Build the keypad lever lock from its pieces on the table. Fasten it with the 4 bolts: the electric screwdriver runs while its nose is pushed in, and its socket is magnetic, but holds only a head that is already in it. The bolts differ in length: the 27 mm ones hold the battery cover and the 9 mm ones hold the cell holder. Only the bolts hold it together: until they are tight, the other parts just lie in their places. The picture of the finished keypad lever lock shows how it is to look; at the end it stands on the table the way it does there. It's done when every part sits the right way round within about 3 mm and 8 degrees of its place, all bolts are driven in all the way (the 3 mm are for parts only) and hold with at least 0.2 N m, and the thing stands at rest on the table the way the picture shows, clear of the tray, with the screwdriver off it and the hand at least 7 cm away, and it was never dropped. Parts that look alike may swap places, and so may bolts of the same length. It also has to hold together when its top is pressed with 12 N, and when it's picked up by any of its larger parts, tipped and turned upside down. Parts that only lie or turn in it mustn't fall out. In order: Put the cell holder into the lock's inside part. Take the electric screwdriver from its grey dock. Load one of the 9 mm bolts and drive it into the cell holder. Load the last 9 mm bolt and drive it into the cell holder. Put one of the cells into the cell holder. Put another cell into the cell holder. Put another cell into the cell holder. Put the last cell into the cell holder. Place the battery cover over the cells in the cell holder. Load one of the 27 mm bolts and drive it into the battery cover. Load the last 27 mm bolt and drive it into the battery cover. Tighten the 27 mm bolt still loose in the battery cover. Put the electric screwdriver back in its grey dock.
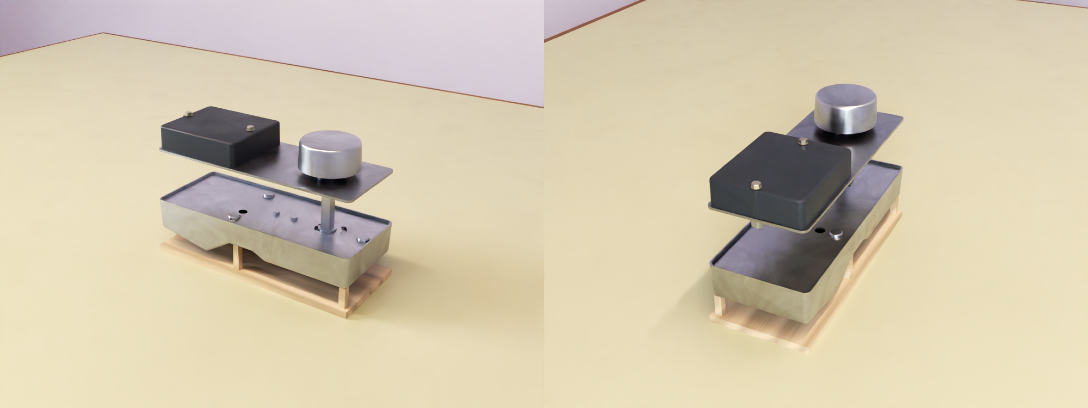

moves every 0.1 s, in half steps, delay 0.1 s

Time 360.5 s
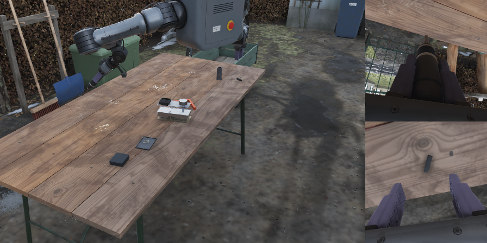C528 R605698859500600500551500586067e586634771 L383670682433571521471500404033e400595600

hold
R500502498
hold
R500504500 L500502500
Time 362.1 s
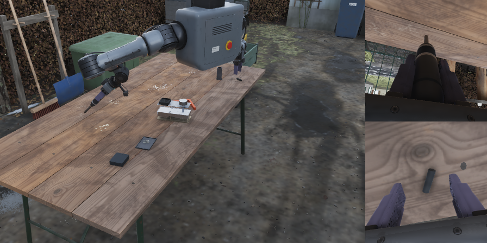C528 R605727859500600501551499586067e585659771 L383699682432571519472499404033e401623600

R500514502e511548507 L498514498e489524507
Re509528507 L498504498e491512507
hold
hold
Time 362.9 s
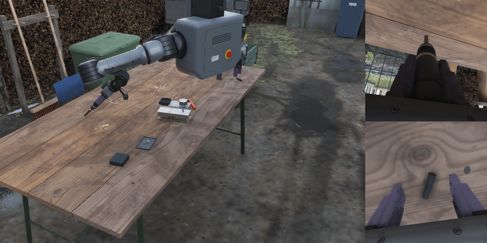C528 R605731859500600500551500586067e586667772 L383703682433571521471500404033e400628601

hold
hold
hold
L500498500
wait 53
R498500500500498500500
R500502500500488500500
R502502500500478500503
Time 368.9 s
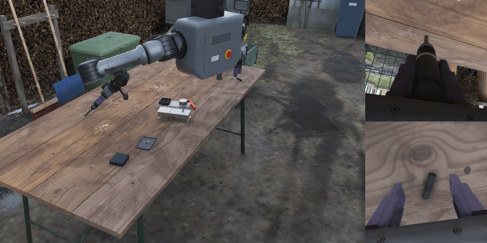C528 R605731859500600500549500587067e586668772 L383703682433571521471500404033e400628601

R506504499500468500500
R508506497500458500500
R510506497500448500500
R510508497500442500495
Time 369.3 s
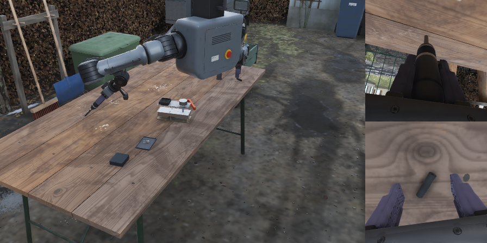C528 R606732859500600500524500597070e588667772 L383703682433571521471500404033e400628601

R510508497500440500500
R510508497500440500500
R510506497500442500505
R510506497500446500500e521476510
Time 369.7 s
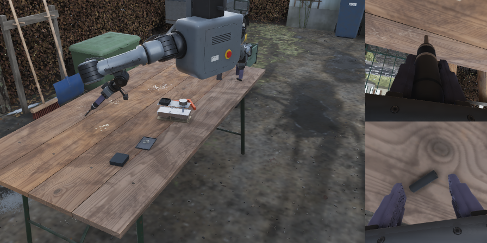C528 R609734858501600500478500598065e592664773 L383702682433571521471500404033e400628601

R508506497500452500500
R506506499498462502500
R502512498498474502500
R502512500500486500500
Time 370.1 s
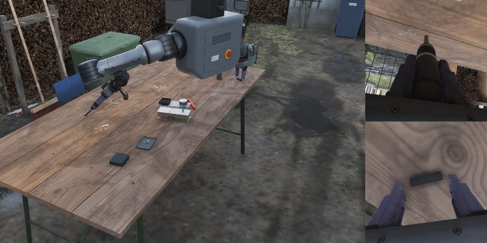C528 R610736858500600499446500584065e596658776 L383703682433571521471500404033e400628600

R500514498500494500500
R498512500
hold
R500502500
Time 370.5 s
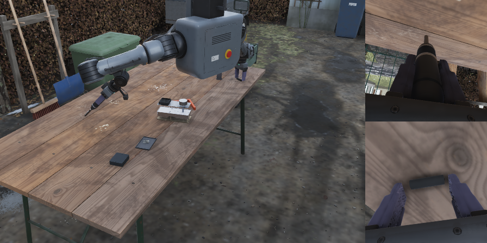C528 R610738858500600499443501582065e596658776 L383703682433571521471500404033e400628600

hold
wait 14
R500500500500500500460
R500500500500500500460
R500500500500500500460
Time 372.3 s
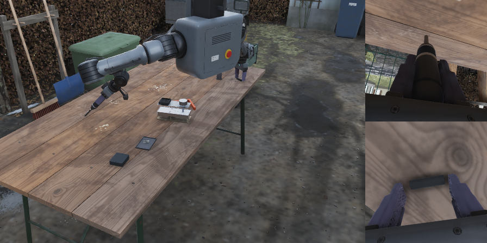C528 R610738858500600499444500583065e596658776 L383703682433571521471500404033e400628600

hold
R498500500500500500460
R498500500500500500460
R500502500500500500490
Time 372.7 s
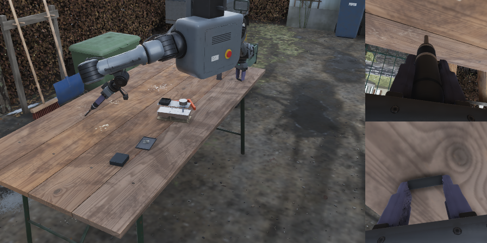C528 R610738858500600499444500583048e596658776 L383703682433571521471500404033e400628600

R500502500500500500490
R500500500500500500490
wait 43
R498498500 L500496500
R498488500e500490498 L500486500e500490502
R500474500e500474498 L500470500e500474502
R500458500e500458500 L498456500e500458502
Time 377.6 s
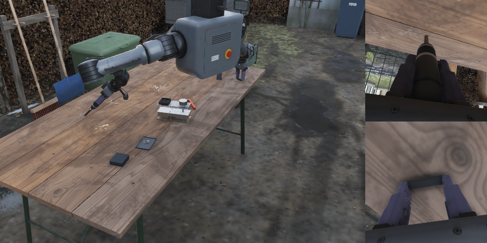C528 R610737858500600499443500583048e596657776 L383701682433571521471500404033e400627601

R498448500e500446500 L498446500e500448502
R500442500e500438500 L500440500e500442500
R500438500e498434498 L500436502e502438500
R500438500e496432496 L500438500e502436500
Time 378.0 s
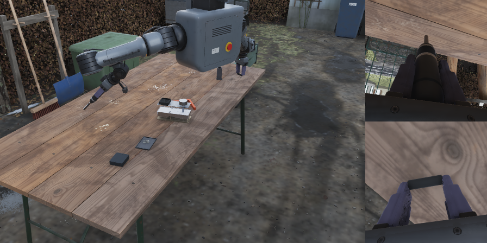C528 R610726858500600499443501583048e596647776 L383690682433571521470501404033e399617601

R500444500e491436493 L500444500e504440498
R500454498e489442491 L498452500e506450497
R498468498e489454489 L500464500498498502500e508462497
R500482500e489470489 L500478500e508476497
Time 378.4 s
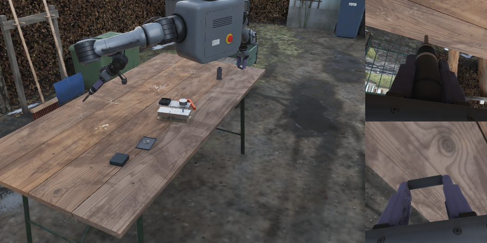C528 R610713858500600499444501583048e597633777 L382677682433571522470501405033e399603601

hold
hold
hold
hold
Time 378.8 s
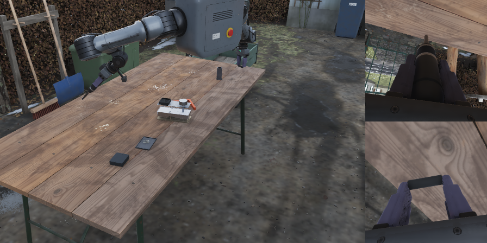C528 R610712858500600499444501583048e596632776 L383676682432571521471500404033e399602601

R498498500
hold
R500496500e498494498 L500494502
R500486500e498482498 L500484500
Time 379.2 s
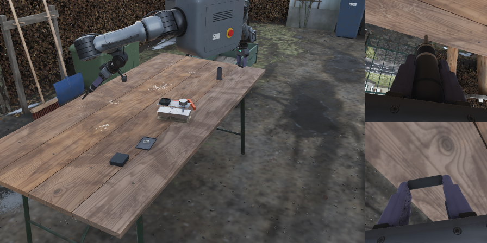C528 R610712858500600499444500583048e596632776 L383676682432571521471500404033e399602601

R498472500e500470500 L500470500e502472496
R498460500e500458500 L500458500e502462496
R500448500e500448500 L500448500e500450498
R500440500e500438500 L500440500e500440500
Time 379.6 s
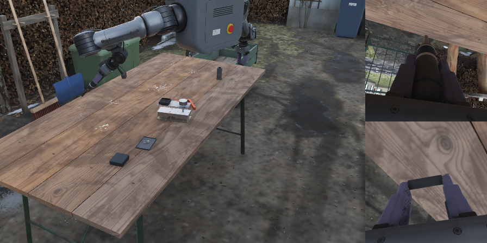C528 R610706858500600499444500583048e596626776 L383670682432571521471500404033e400596601

R500438500e498434498 L500436500e502436500
R500440500e496434496 L498436500e504436498
R498444500e492436495 L498442502e504440498
R498454500e489442493 L500452502e506448497
